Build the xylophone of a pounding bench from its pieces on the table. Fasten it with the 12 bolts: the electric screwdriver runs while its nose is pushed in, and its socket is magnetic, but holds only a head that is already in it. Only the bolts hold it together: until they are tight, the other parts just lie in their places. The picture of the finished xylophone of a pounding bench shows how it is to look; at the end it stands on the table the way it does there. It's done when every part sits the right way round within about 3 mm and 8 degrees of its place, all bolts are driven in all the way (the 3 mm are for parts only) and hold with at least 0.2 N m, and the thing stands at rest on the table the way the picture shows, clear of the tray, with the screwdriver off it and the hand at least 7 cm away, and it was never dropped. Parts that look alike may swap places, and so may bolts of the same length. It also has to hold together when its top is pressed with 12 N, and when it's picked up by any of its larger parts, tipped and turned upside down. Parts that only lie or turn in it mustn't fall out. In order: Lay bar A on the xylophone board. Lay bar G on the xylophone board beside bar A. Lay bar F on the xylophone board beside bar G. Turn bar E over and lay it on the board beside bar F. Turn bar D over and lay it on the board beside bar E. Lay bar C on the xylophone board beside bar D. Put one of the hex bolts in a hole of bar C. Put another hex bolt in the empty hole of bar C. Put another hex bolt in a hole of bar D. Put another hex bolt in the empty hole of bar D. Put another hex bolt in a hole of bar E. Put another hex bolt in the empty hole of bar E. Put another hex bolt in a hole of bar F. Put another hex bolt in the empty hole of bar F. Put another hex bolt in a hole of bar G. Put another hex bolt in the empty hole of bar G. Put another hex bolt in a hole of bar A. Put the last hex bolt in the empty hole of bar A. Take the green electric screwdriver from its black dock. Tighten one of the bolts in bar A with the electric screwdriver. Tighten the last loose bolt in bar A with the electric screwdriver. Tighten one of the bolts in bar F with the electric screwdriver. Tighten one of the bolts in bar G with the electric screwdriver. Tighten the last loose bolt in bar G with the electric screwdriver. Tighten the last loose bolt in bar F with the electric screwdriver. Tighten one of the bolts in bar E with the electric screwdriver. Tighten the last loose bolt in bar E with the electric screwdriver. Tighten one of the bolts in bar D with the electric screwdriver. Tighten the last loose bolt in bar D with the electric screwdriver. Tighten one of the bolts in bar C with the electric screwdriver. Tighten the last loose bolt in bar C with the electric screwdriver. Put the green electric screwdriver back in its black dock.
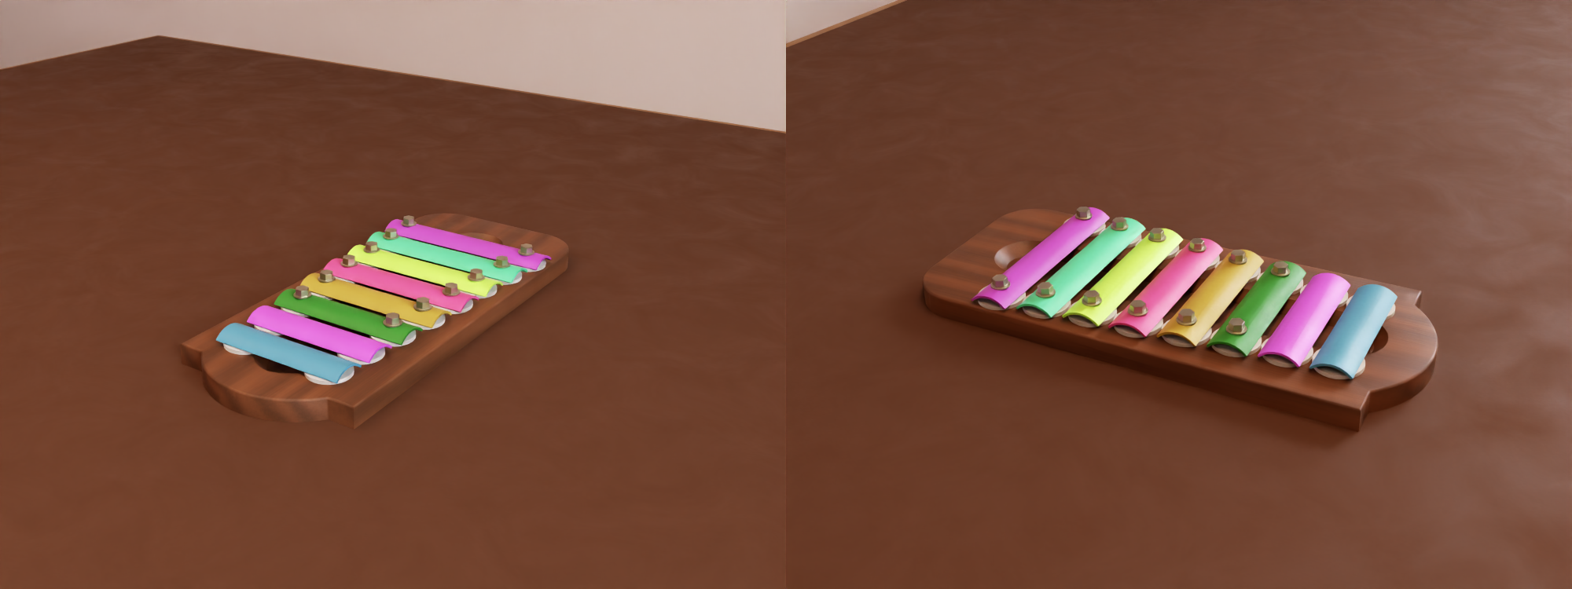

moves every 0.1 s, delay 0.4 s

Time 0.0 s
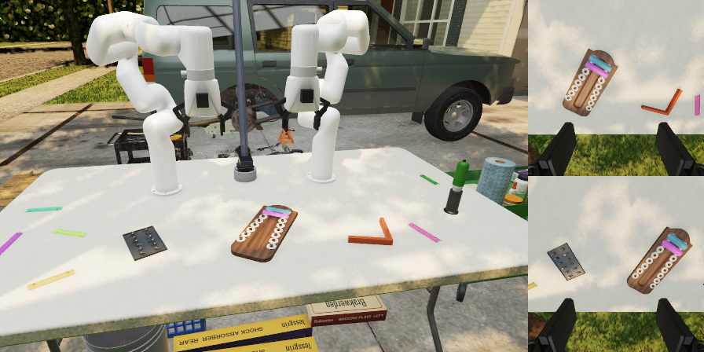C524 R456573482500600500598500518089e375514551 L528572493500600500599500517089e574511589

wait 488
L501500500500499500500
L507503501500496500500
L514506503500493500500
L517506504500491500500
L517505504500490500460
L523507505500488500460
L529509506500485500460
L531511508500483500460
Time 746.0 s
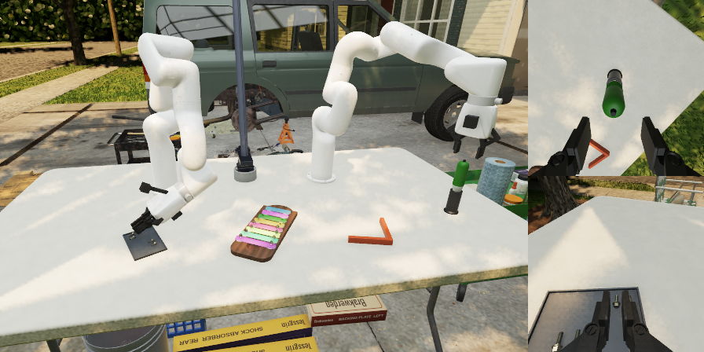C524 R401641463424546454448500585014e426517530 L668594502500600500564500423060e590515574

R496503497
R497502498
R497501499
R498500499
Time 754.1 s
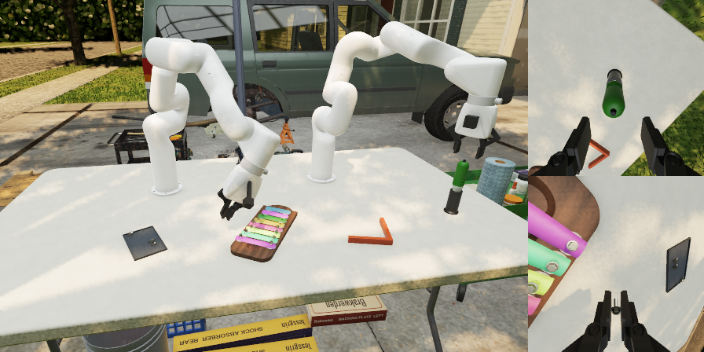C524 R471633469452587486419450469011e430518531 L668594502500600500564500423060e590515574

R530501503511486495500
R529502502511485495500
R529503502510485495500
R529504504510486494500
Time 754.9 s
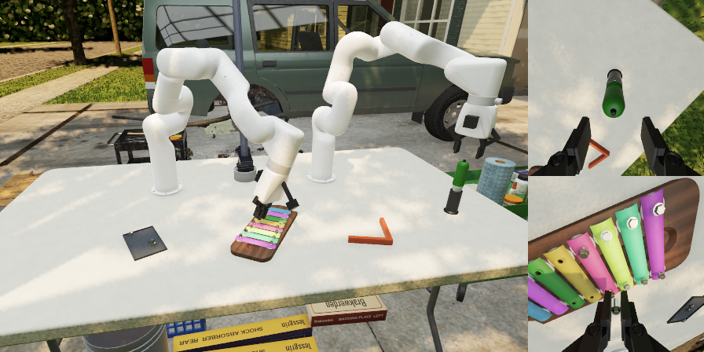C524 R498635472467595499439478424011e439525525 L668594502500600500564500423060e590515574

R520507501506490495500
R510507501503495497500
R505505501
hold
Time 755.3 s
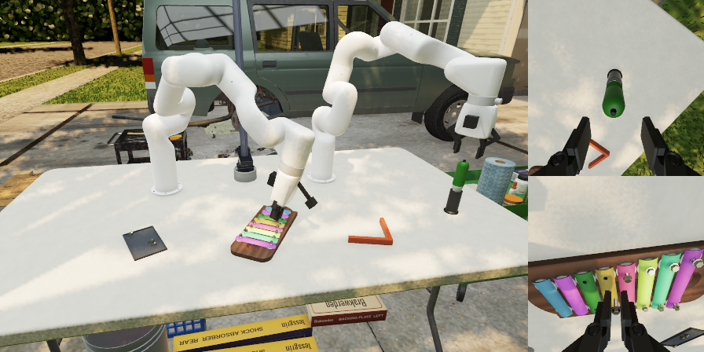C524 R511636474476597505457494410011e442529521 L668594502500600500564500423060e590515574

R500500500500500500500
hold
hold
hold
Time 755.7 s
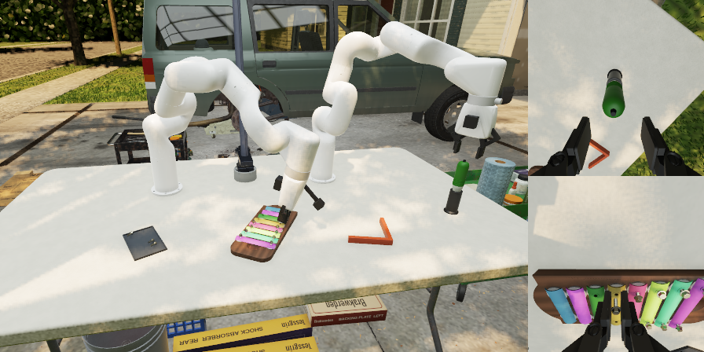C524 R515639474479597508464499407011e445533518 L668594502500600500564500423060e590515574

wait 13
R500501499
R500503499
R500504499500500499500
R500503500
R500502499
hold
R501500499
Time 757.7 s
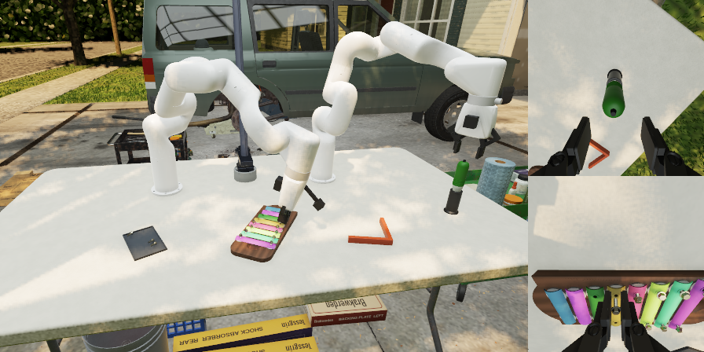C524 R515640474479597508464500407011e445533518 L668594502500600500564500423060e590515574

R502500501
R501500502
R499501502
hold
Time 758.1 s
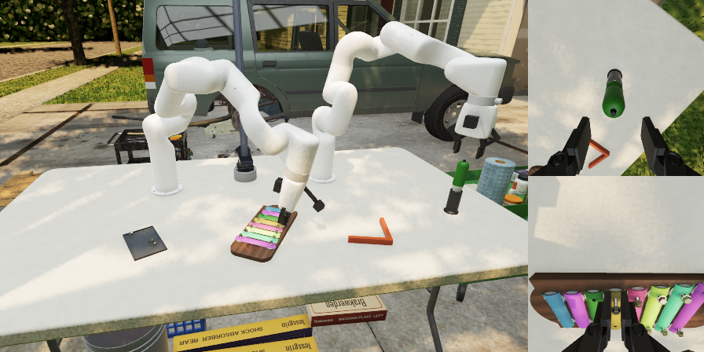C524 R515640473480598508464500407011e445533518 L668594502500600500564500423060e590515574

R499501499
hold
R501501499
hold
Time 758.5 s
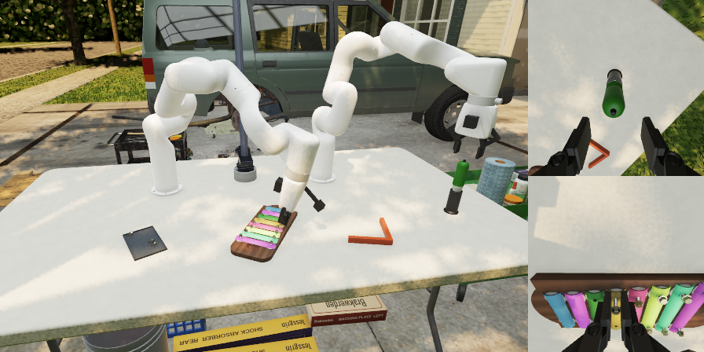C524 R515640474479598508464500407011e445533518 L668594502500600500564500423060e590515574

R501500501
hold
R500501501
R500502501
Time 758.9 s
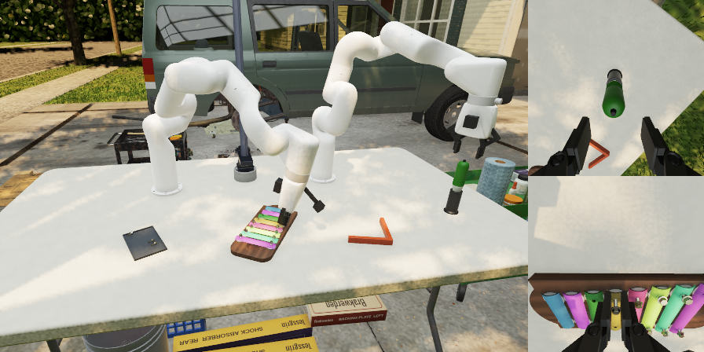C524 R515641473479598508464500407011e445533517 L668594502500600500564500423060e590515574

R500503500
R500503500
R500503499
R500502499
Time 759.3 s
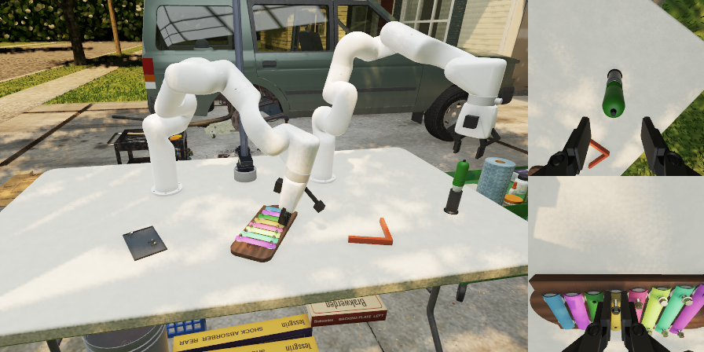C524 R515641473479598508464500407011e445533518 L668594502500600500564500423060e590515574

hold
hold
hold
hold
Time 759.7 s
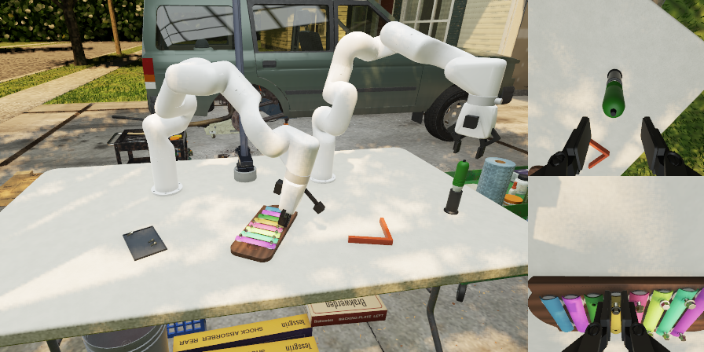C524 R515642473479598508464500407011e446534517 L668594502500600500564500423060e590515574

hold
hold
hold
hold
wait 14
